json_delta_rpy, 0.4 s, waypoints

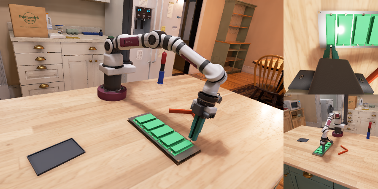R 553 60 45, -1 -16 -99, -100 8 0, 6. Camera 863 -447 431, -73 56 -39, 58 81 9

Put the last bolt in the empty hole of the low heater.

{"arm": {"position": {"x": 0.2, "y": 0.3, "z": -8.2}, "rotation": {"roll": 0.0, "pitch": -0.1, "yaw": 0.0}, "grip": 0.00}}
